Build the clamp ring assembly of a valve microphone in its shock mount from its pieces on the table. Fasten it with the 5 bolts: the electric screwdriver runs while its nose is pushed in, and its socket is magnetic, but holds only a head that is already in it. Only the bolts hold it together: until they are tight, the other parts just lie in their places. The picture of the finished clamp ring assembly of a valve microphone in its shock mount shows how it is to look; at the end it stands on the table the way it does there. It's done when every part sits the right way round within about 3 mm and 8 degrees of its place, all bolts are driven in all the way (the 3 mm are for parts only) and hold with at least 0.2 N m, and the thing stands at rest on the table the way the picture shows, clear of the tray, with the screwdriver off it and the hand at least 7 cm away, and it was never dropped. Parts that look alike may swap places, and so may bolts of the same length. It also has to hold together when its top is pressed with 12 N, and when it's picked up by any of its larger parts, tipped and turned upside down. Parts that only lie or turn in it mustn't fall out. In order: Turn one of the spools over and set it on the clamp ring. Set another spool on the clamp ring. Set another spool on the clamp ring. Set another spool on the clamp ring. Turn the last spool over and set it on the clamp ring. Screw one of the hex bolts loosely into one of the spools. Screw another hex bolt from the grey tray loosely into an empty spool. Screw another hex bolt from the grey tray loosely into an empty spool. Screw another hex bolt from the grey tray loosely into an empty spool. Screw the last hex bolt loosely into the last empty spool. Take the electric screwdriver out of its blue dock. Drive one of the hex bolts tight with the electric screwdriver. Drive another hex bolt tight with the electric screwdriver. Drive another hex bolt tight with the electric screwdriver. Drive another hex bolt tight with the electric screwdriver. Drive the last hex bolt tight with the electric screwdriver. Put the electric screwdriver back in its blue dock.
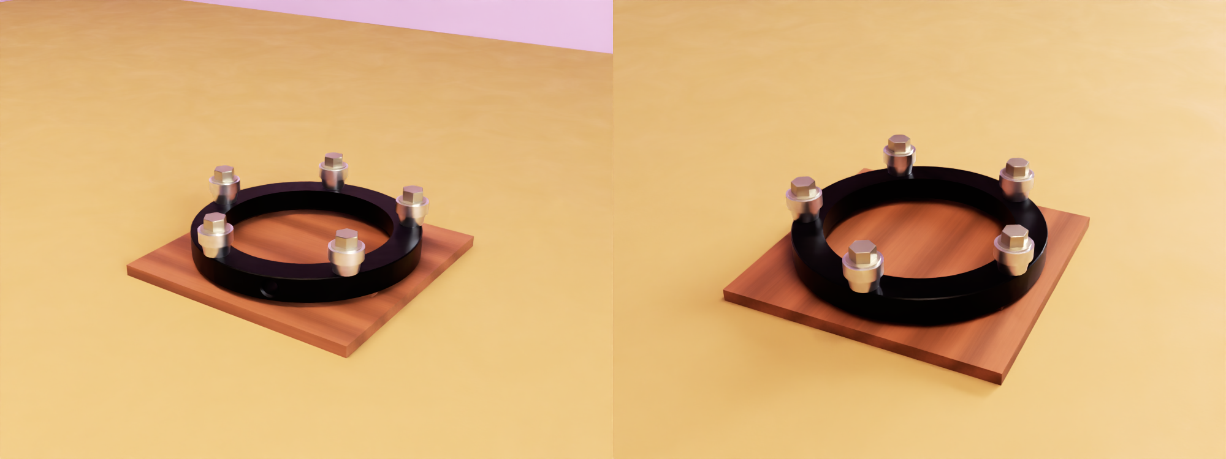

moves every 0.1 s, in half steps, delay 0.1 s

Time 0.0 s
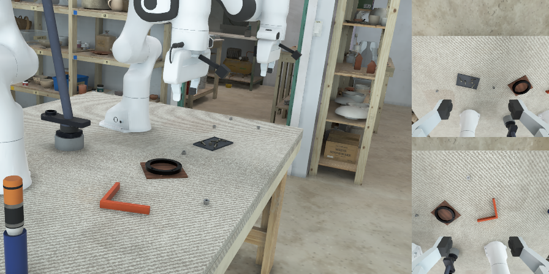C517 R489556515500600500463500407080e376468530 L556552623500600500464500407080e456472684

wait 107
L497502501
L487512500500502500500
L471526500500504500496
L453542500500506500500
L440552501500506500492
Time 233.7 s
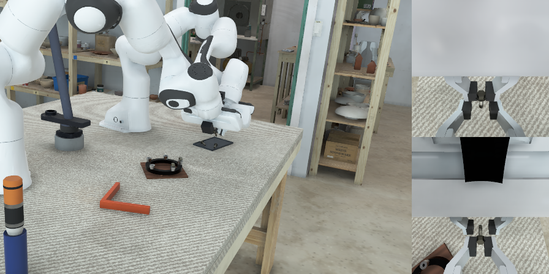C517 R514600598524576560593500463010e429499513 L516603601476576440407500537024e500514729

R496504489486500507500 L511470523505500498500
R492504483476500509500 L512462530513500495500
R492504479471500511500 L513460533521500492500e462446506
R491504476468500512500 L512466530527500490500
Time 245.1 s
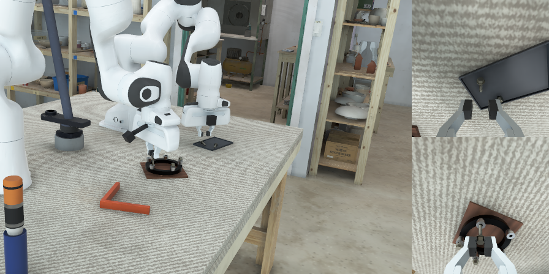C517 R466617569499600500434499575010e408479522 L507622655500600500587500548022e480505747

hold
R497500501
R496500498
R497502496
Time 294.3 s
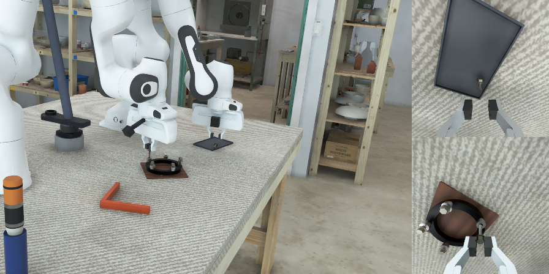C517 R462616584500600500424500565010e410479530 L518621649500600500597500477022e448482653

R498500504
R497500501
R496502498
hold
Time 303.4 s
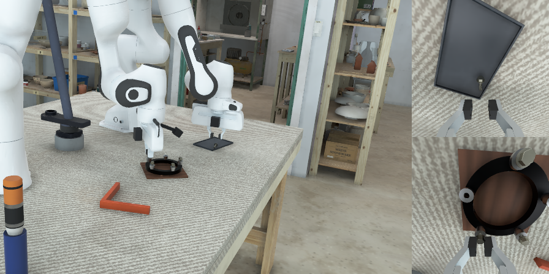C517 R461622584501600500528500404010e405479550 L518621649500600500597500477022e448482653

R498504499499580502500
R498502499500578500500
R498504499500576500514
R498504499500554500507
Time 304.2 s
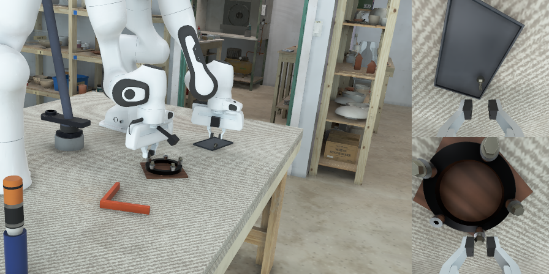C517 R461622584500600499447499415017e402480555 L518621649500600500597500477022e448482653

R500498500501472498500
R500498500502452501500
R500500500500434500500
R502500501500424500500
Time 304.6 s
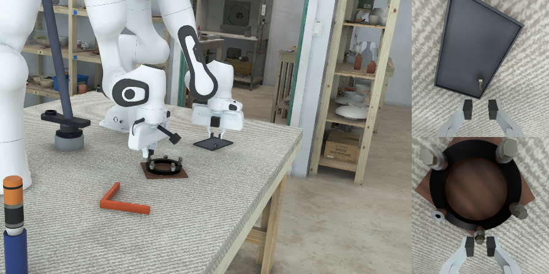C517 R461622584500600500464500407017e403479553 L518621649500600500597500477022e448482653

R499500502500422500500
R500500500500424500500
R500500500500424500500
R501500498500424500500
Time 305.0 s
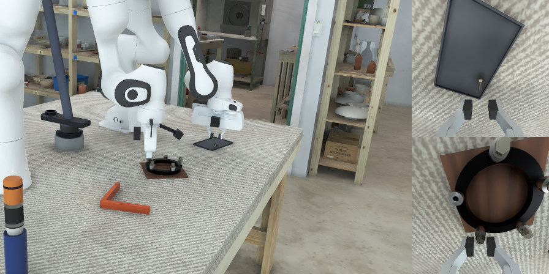C517 R461622584500600500521500402017e405479550 L518621649500600500597500477022e448482653

R500500500500424500500
R500500500500424500500
R500500500500424500500
R500500500502424501500
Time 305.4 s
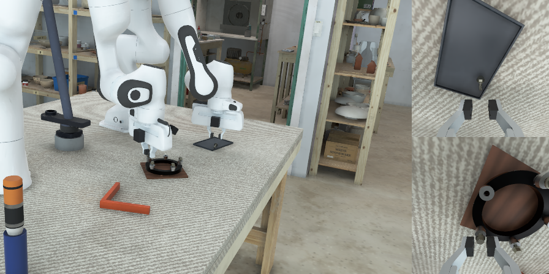C517 R461622584500600500571500429017e406479547 L518621649500600500597500477022e448482653

R500500500502424501500
R500500500500424500500
R500500500500424500500
R500500500500424500500
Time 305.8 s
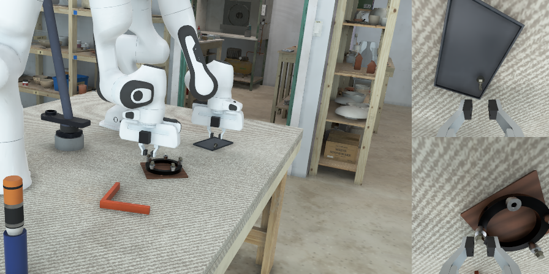C517 R461622584500600500598500480017e408480544 L518621649500600500597500477022e448482653

R500500500500426500500
R500500500500424500500
R501500498500424500500
R500500500500424500500
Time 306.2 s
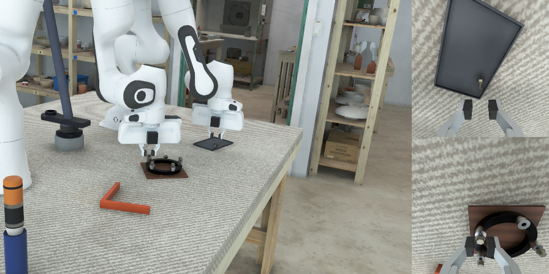C517 R461622584500600500593500536017e410480540 L518621649500600500597500477022e448482653

R500500500500424500500
R500500500500424500500
R500500500499424502500
R500500500499424502500
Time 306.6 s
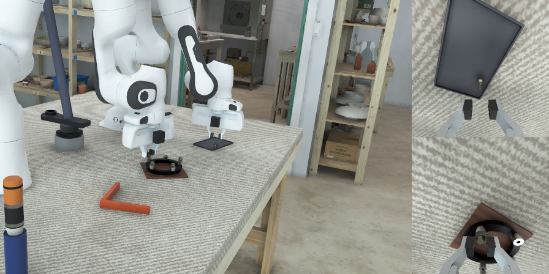C517 R461622584500600500564500577017e412481537 L518621649500600500597500477022e448482653

R501500498502424501500
R501500498502440501491
R500500500500470500500
hold
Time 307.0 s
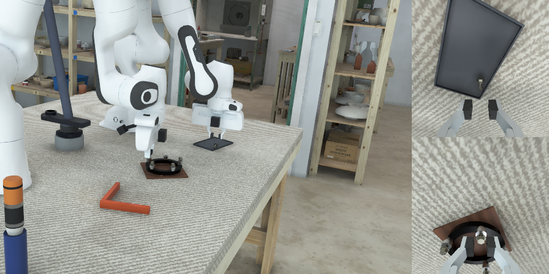C517 R461622584500600500509500600017e413482533 L518622649500600500597500477022e448482653

hold
R498502499500516500500
R500502500500544500497
R500504500500568500500
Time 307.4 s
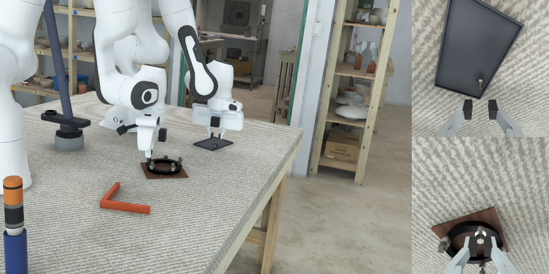C517 R461622584500600500509500600010e413482533 L518621649500600500597500477022e448482653

R500504500500578500500
R498504499500580500500
R498502499500580500500
R498502499500578500500
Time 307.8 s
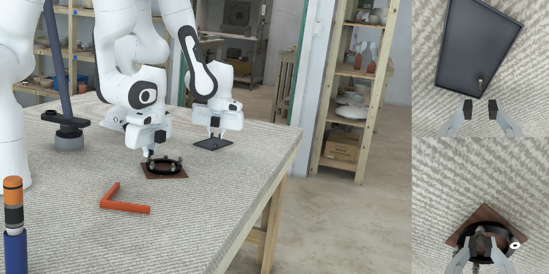C517 R461622584500600500559500581009e412481536 L518621649500600500597500477022e448482653

R500504500500578500500
R500504500500578500500
R498504499500578500500
R498504499500578500500
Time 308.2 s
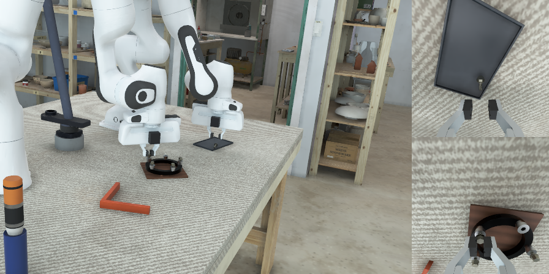C517 R461622584500600501593500535009e410480540 L518621649500600500597500477022e448482653

R498502499499578502500
R498504499499578502500
R498504499500578500500
R498504499500578500500
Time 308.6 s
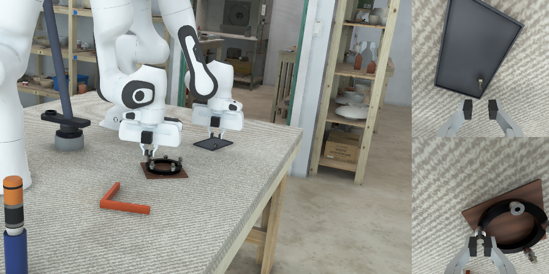C517 R461622584500600501598500478009e409480543 L518621649500600500597500477022e448482653

R498504499500578500500
R500504500499578502500
R500504500499578502500
R500504500500576500500
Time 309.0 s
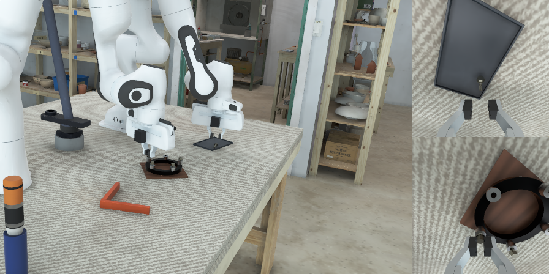C517 R461622584500600501570500428009e407480546 L518621649500600500597500477022e448482653

R498504499500576500500
R500504500500578500500
R500504500499578502500
R500504500499578502500
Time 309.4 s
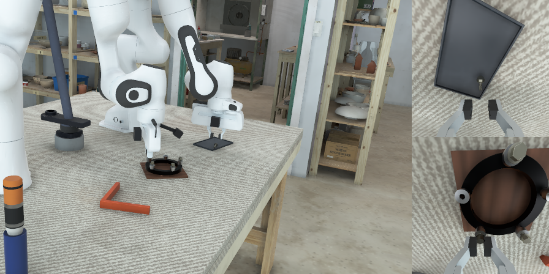C517 R461622584501600501520500402009e405479549 L518621649500600500597500477022e448482653

R500504500500578500500
R500506500500578500500
R501506498500568500500
R501504498500540500500
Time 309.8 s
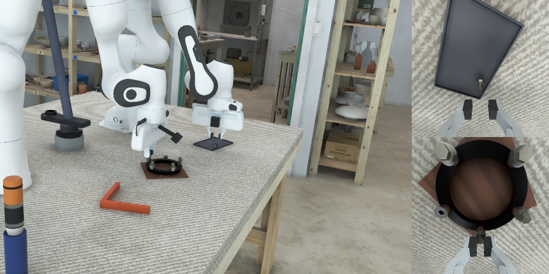C517 R461622584500600500463500407009e404479552 L518621649500600500597500477022e448482653

hold
hold
hold
Re516502481
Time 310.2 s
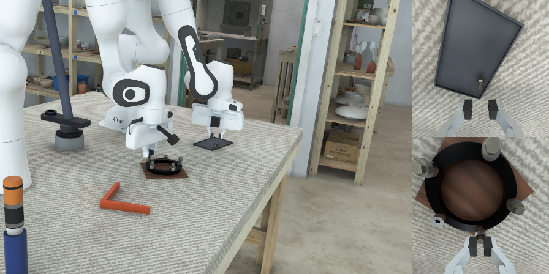C517 R461622584501600500447500415009e403479553 L518621649500600500597500477022e448482653

hold
hold
hold
hold
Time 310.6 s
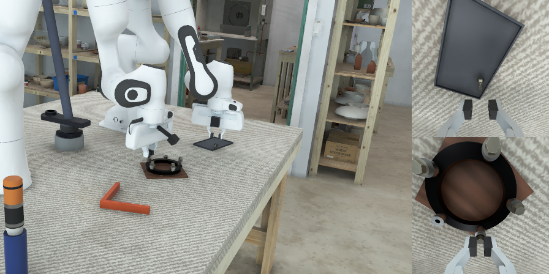C517 R461622584501600500447500415009e405479551 L518621649500600500597500477022e448482653

hold
hold
hold
hold
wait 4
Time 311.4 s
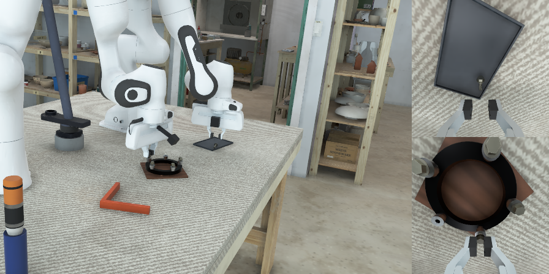C517 R461622584501600500447500415009e405479551 L518621649500600500597500477022e448482653

hold
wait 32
L500500500500500500492
L501510498500502500500
L501522498500504500490
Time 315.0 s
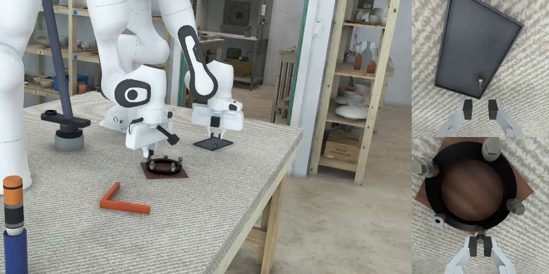C517 R461622584501600500447500415009e405479551 L518621649500600500597500477022e448482653

L500526500
L500524500e517514488
L500520500
L500516500
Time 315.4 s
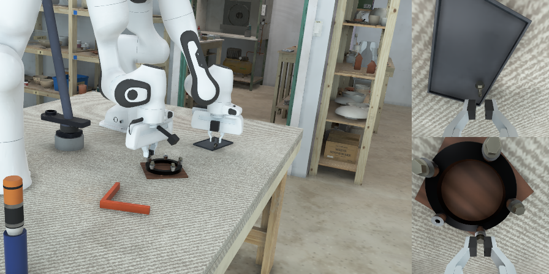C517 R461622584501600500447500415009e405479551 L518626649500600500597500475012e451486649

L500514500
L500512500
L500508500
L500504500
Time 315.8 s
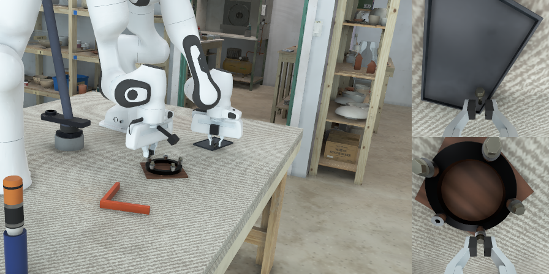C517 R461622584501600500447500415009e405479551 L518629649500600500597500475012e453488647

hold
hold
L500500500500502500494
hold
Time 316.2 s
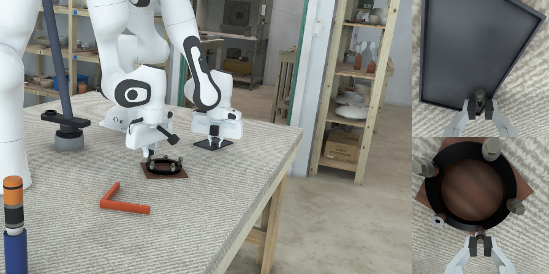C517 R461622584501600500447500415009e405479551 L518630649500600500597500475012e453489647

hold
hold
hold
L500500500500500500497
hold
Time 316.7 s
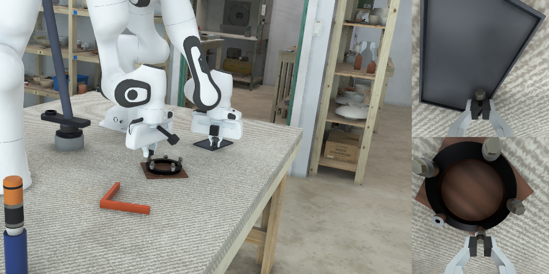C517 R461622584501600500447500415009e405479551 L518630649500600500597500474005e453489647

hold
L500500500500500500507
hold
hold
hold
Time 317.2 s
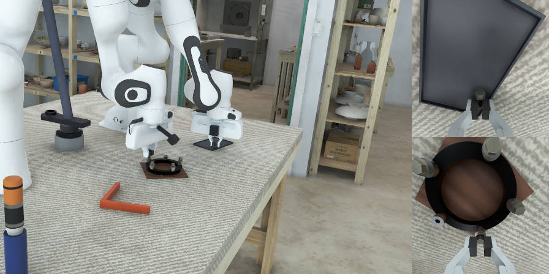C517 R461622584501600500447500415009e405479551 L518630649500600500597500474005e453489647

hold
hold
hold
hold
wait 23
